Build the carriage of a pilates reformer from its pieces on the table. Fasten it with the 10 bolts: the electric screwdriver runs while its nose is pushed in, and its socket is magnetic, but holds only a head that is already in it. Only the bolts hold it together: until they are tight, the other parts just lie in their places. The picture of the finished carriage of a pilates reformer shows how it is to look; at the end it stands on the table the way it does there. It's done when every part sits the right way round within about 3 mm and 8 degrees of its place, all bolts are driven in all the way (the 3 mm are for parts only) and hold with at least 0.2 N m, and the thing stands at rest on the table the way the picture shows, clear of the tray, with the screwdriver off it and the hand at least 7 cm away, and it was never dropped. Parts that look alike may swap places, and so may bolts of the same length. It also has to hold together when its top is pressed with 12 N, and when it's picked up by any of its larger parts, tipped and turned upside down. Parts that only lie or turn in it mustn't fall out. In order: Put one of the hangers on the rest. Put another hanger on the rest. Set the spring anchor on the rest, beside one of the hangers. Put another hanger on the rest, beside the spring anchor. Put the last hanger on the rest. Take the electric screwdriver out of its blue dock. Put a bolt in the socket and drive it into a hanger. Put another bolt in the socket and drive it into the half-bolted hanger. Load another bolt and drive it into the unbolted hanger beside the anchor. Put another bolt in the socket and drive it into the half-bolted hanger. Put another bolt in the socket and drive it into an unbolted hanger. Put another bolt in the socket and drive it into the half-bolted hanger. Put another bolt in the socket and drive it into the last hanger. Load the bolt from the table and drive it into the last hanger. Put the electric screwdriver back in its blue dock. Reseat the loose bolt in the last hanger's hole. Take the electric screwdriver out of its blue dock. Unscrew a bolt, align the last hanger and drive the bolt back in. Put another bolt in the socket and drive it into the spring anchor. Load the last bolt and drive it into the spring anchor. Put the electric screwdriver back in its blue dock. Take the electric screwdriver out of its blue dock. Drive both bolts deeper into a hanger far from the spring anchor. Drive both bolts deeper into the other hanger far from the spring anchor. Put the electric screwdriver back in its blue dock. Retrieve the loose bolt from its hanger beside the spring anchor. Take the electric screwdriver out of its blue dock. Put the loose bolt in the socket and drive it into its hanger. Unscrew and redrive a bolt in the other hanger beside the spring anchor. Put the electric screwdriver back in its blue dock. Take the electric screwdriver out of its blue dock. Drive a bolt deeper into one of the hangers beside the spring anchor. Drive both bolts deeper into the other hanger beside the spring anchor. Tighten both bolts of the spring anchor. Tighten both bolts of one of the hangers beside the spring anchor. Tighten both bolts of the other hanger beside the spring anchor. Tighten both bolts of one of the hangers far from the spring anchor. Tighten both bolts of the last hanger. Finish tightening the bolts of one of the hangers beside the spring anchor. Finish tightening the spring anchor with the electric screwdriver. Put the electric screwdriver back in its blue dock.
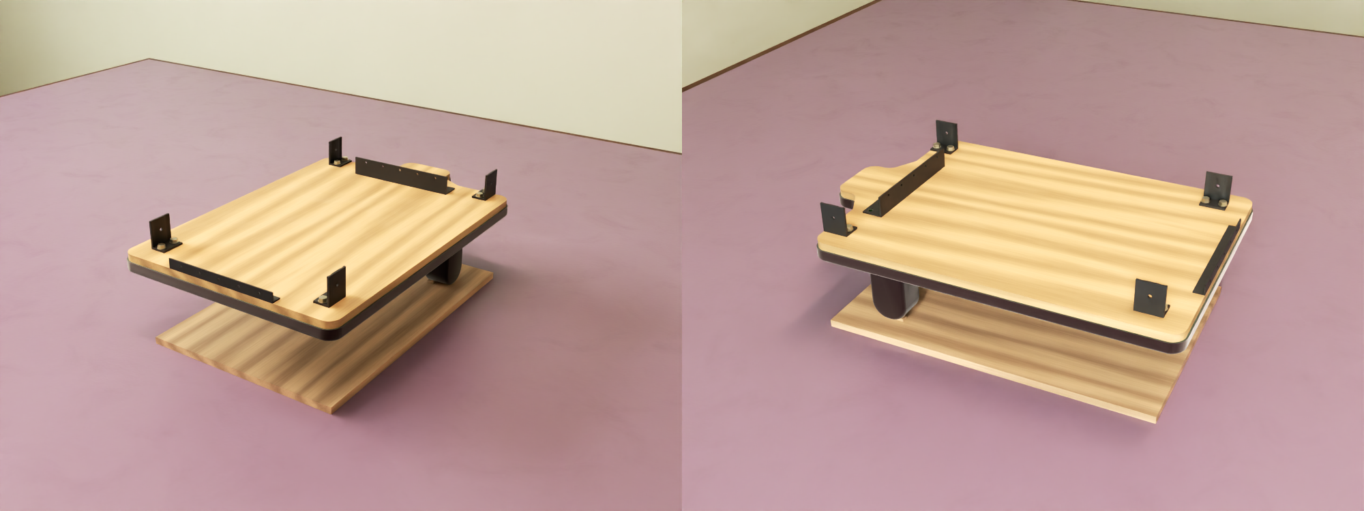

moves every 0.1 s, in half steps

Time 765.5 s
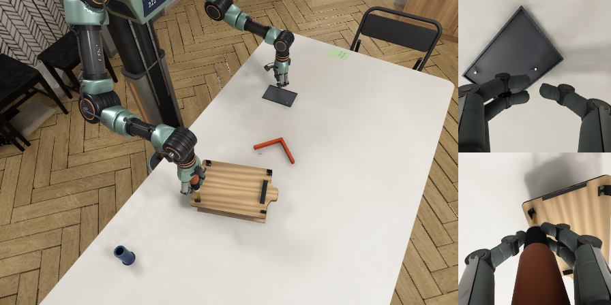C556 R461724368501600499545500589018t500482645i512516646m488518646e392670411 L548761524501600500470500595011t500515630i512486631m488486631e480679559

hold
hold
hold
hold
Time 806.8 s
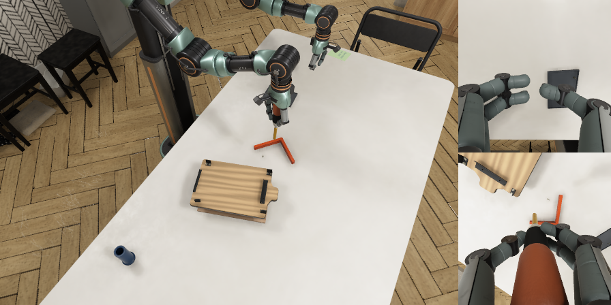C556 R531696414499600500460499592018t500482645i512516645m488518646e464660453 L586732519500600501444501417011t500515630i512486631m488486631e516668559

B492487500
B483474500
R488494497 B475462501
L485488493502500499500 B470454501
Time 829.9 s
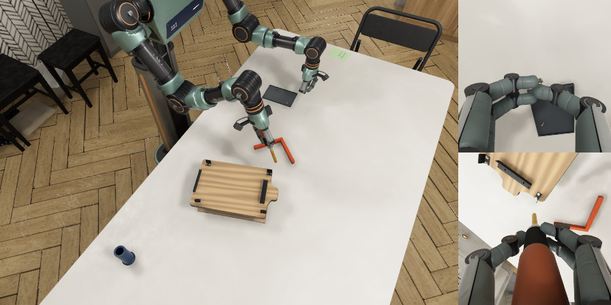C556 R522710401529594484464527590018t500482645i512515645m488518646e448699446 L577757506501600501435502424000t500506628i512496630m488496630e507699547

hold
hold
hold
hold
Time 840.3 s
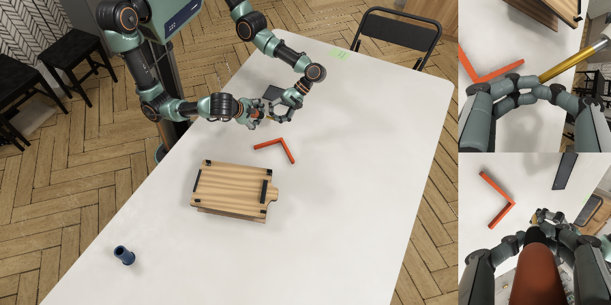C556 R518715435553572544513441580018t500482645i512515645m488518646e424707444 L534737448436570467424438516000t500505629i512497630m488497630e513680521

hold
hold
hold
hold
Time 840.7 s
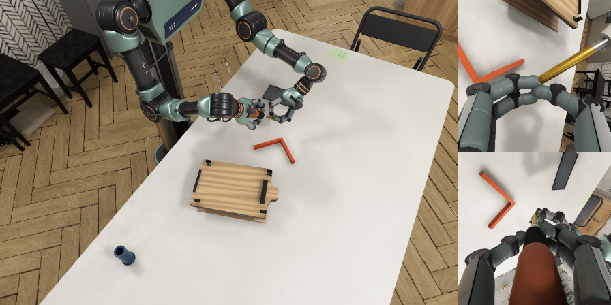C556 R518715435553572544513441580018t500482645i512515645m488518646e424707444 L534737448436570467424438516000t500505629i512497630m488497630e513680521

R498494501
hold
R497494500
hold
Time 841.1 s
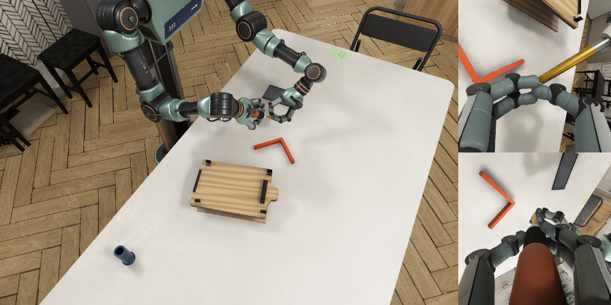C556 R518715435553572545513441580018t500482645i512515645m488518646e424707444 L534737448436570467424438516000t500505629i512497630m488497630e513680521

hold
Lt500499499i500500499m500501499
Lt500498499i500501499
hold
Lt500497498i500502499m500502499
hold
hold
hold
hold
hold
hold
hold
hold
Rm500473488
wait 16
Lt500498499i500500499m500501499
Lt500503500i500496500m500496500
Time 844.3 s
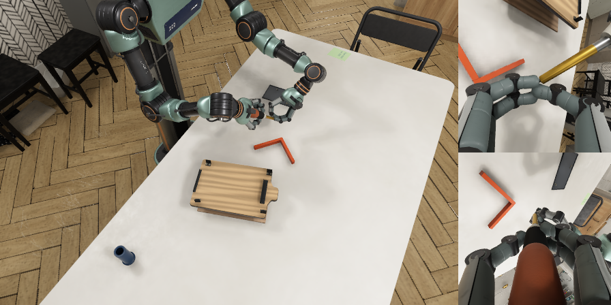C556 R518715435553572545513441580018t500482645i512515645m488518646e424707444 L534737448436570467423438516000t500505629i512497630m488496630e513680521

Lt500508500i500491500m500491500
Lt500509501i500490501m500491501
hold
L497498502
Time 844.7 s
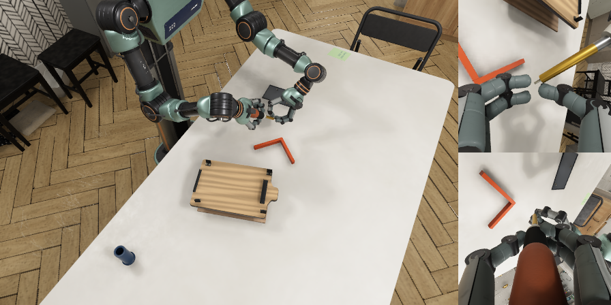C556 R518714435553572544513441580018t500482645i512515646m488518646e424707444 L534737448436570467423438516009t500514630i512487631m488488631e513680521

Lm500498500
hold
R494496499 L500502507499502498500
R489492496 L505508516497504492500
R480490483497500502500 L513520530494510485500
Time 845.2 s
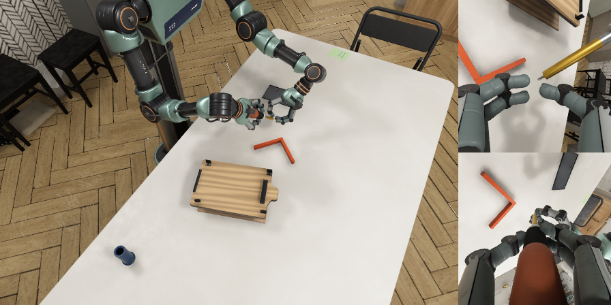C556 R517714434553572544513441580018t500482645i512515646m488518646e423707442 L534738449437571468422439518011t500514630i512486631m488486631e513681521

R469488468495500506500 L516532545490514480500
R458490449490500513500 L522544561487520472500
R447492435487500517500 L527552574487526465500
R439494428484502519500 L529552580488530464500
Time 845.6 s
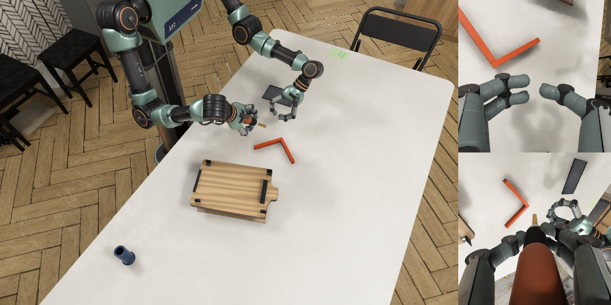C556 R509713424547579540517448583018t500482645i512515646m488518646e417703432 L539747461447579469416457533011t500514630i512486631m488486631e508689528

R437492425484502522500 L529550586491530464500
R433488423482504523500 L527548590493532463500
R432484421482504523500 L522542593494534465500
R427478422482506523500 L517536597497538465500
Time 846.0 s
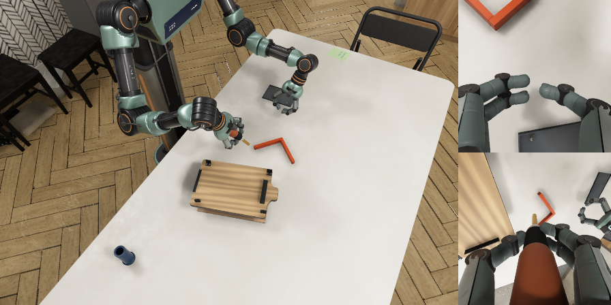C556 R495712408535589529527461588018t500482645i512515646m488518646e409696418 L545757478462589475418481554011t500514630i512486631m488486631e502699538

R427472425482506523500 L511528599501538464500
R428470429484506522500 L506520600504540465500
R428474429484508522500 L506516605505542466500
R429486431483508520500 L503508605507544470500
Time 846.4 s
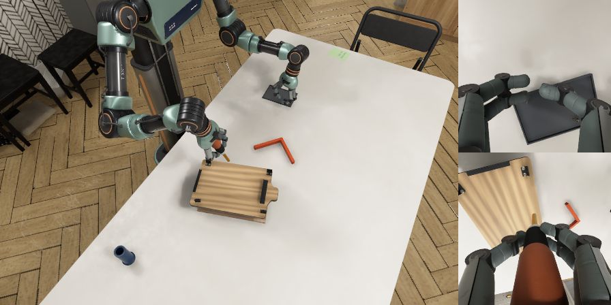C556 R480707392521596517536476590018t500482645i512515646m488518646e400685407 L548762499479597484434498575011t500514630i512486631m488486631e493706550

R429500431483508520500 L500502604510544470500
R429514431484506522500 L496498600514544472500
R430524435484506522500 L493494588512538476500
R438528444486506518500 L493494568511530482500
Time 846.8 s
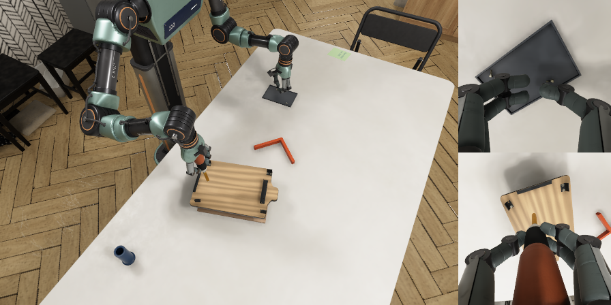C556 R466710377507600505542492590018t500482645i512515646m488518646e391677402 L548762519495600496459502591011t500514630i512486631m488486631e483710562

R450526455488504514500 L497494547509522488500
R466518471493502510500i500479490m500472487 L499496526505512494500
R482510486495502506500
R494504495
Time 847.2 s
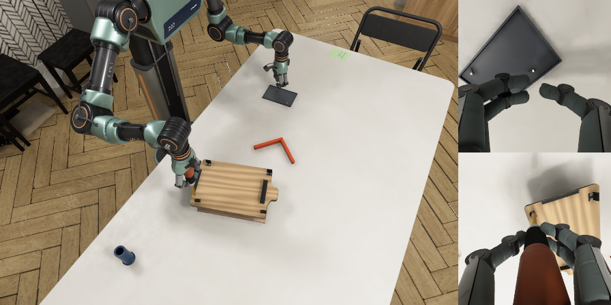C556 R458715369499600499545501589018t500482645i512515646m488518646e387675401 L547762525501600500469501595011t500514630i512486631m488486631e480711566

R498500501 L500498503
hold
hold
hold
hold
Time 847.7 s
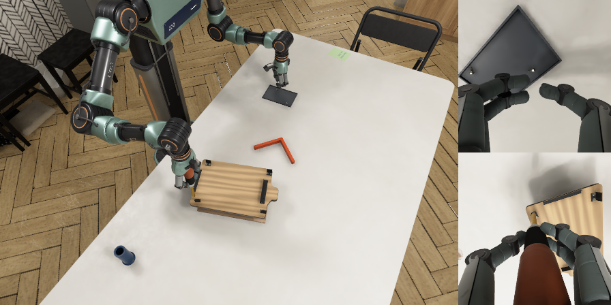C556 R458715369499600499545501589018t500482645i512515646m488518646e387675402 L547762525501600500469500595011t500514630i512486631m488486631e480711566

hold
hold
hold
hold
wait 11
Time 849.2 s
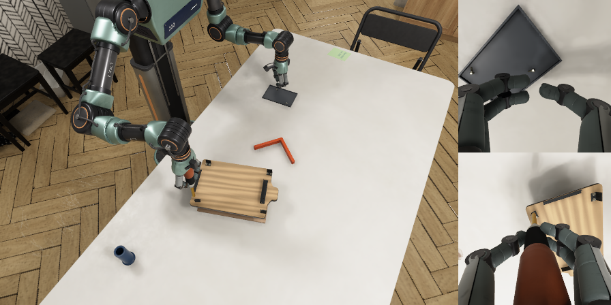C556 R458715369499600499545501589018t500482644i512515646m488518646e387675402 L547762525501600500469500595011t500514630i512486631m488486631e480711566

hold
hold
hold
hold
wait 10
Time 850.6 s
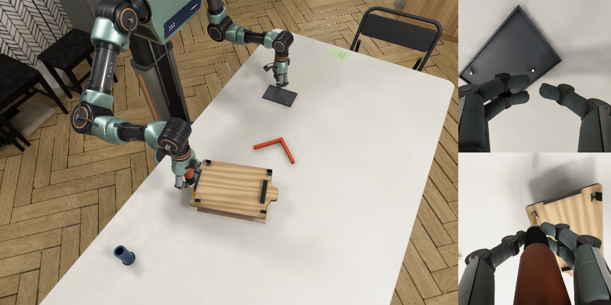C556 R458715369499600499545501589018t500482644i512515646m488518646e387675402 L547762525501600500469500595011t500514630i512486631m488486631e480711566

hold
hold
hold
R498498504500500497500
R497502502501500494500
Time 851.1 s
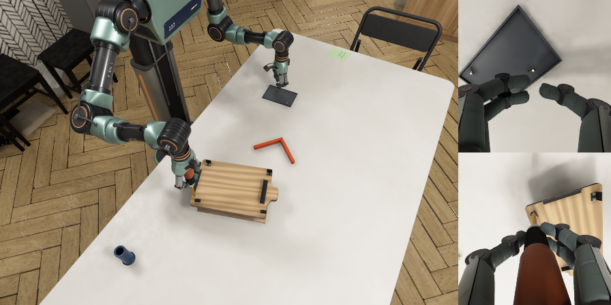C556 R458716369500600499545501589018t500482644i512515646m488518646e387674402 L547762525501600500469500595011t500514630i512486631m488486631e480711566

R497506502501500494500
R497512502502500496500
R500514503
R500512503
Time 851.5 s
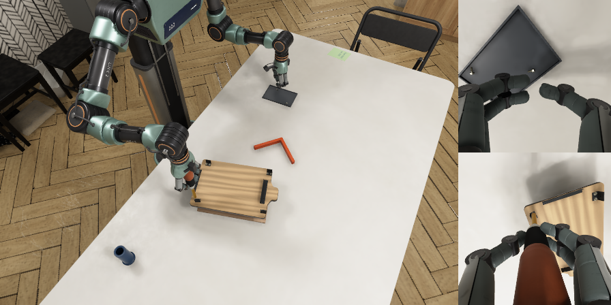C556 R458719369503600500545498589018t500482644i512515646m488518646e384673402 L547762525501600500469500595011t500514630i512486631m488486631e480711566

R500506503
hold
hold
hold
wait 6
